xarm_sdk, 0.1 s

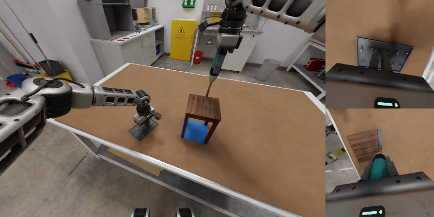R 546 -214 344, -1 -1 -100, 96 -28 -1, 34. L 505 94 15, 0 0 -100, -74 68 0, 9. Base. Head 0 44. Camera 121 0 531, 72 0 -70, 0 -100 0
right.set_servo_cartesian([545.6, -214.2, 343.8, -179.6, 0.7, 73.9])
right.set_gripper_position(263)
left.set_servo_cartesian([504.6, 93.8, 15.0, 180.0, 0.0, -132.6])
left.set_gripper_position(73)
base.move(0.0, 0.0, 0.0)
head.move(-0.1, 44.1)

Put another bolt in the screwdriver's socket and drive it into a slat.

right.set_servo_cartesian([546.1, -214.1, 340.8, -179.5, 0.7, 73.9])
right.set_gripper_position(9)
left.set_servo_cartesian([505.2, 94.0, 14.3, 179.9, 0.0, -132.6])
left.set_gripper_position(75)
base.move(-0.1, -0.1, 0.0)
